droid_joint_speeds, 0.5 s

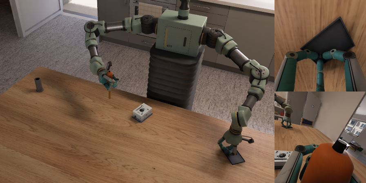R joints 71 72 -105 108 43 38 105, 516 -234 219, 62 79 3, 78 -61 -14, 0, tips 0 0 136, -16 -16 79, 1 -1 85. L joints 78 55 -103 72 -112 79 26, 521 451 6, -1 0 -100, 86 51 0, 15, tips 0 16 133, 13 -8 133, -13 -8 133. Torso joints 346. Base. Camera 1637 313 1158, -74 -27 -61, -37 93 4

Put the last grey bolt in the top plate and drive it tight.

[0.00, 0.00, 0.00, 0.00, 0.00, 0.00, 0.00, 0.99, 0.000, 0.000, 0.000, 0.000, 0.000, 0.000, 0.000, 0.000, 0.000, -0.01, -0.01, 0.00, -0.03, 0.01, 0.00, -0.02, 0.90, 0.000, -0.006, -0.001, -0.003, 0.003, -0.001, 0.003, 0.002, 0.000, 0.000, 0.000, 0.000, 0.000]
